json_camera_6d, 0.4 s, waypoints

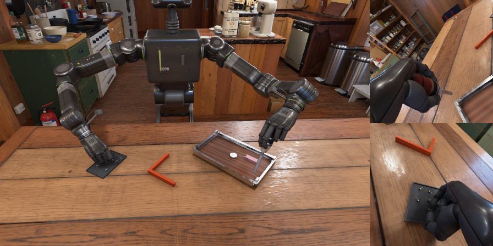R -344 158 957, 15 73 67, 73 37 -58, 4, tips 18 33 106, 18 61 107, 7 43 74, -10 41 66, -22 39 60. L 283 72 749, -23 92 33, 71 -7 70, 26, tips 15 -25 124, 23 -66 125, 6 -66 125, -10 -44 56, -22 -42 51. Base. Camera 658, 0 -84 -54
{"right": {"position": [-0.344, 0.158, 0.957], "rotation": [0.670, -0.572, 0.474, 0.727, 0.375, -0.576], "gripper": 0.004, "thumb": [0.018, 0.033, 0.106], "index": [0.018, 0.061, 0.107], "middle": [0.007, 0.043, 0.074], "ring": [-0.010, 0.041, 0.066], "little": [-0.022, 0.039, 0.060]}, "left": {"position": [0.283, 0.072, 0.749], "rotation": [-0.665, -0.397, 0.633, 0.710, -0.071, 0.701], "gripper": 0.026, "thumb": [0.015, -0.025, 0.124], "index": [0.023, -0.066, 0.125], "middle": [0.006, -0.066, 0.125], "ring": [-0.010, -0.044, 0.056], "little": [-0.022, -0.042, 0.051]}, "base": [0.000, 0.000, 0.000]}

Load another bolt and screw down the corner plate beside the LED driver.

{"right": {"position": [-0.343, 0.168, 0.962], "rotation": [0.670, -0.571, 0.474, 0.727, 0.374, -0.576], "gripper": 0.003, "thumb": [0.018, 0.033, 0.107], "index": [0.018, 0.061, 0.108], "middle": [0.007, 0.043, 0.073], "ring": [-0.010, 0.041, 0.067], "little": [-0.021, 0.039, 0.059]}, "left": {"position": [0.284, 0.071, 0.749], "rotation": [-0.665, -0.397, 0.632, 0.709, -0.071, 0.701], "gripper": 0.011, "thumb": [0.016, -0.055, 0.113], "index": [0.022, -0.053, 0.121], "middle": [0.006, -0.056, 0.122], "ring": [-0.010, -0.044, 0.056], "little": [-0.021, -0.042, 0.051]}, "base": [0.000, 0.000, 0.000]}
